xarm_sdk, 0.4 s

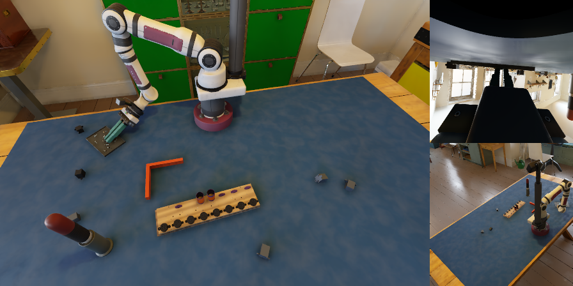R 47 -442 16, 48 -77 -42, 85 53 0, 6. Camera 654 -95 614, -63 9 -77, 18 98 -3
arm.set_servo_cartesian([47.1, -441.7, 15.8, -179.4, 65.3, 122.5])
arm.set_gripper_position(63)

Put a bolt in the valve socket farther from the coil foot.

arm.set_servo_cartesian([50.4, -441.6, 72.3, -179.1, 64.5, 122.9])
arm.set_gripper_position(1)
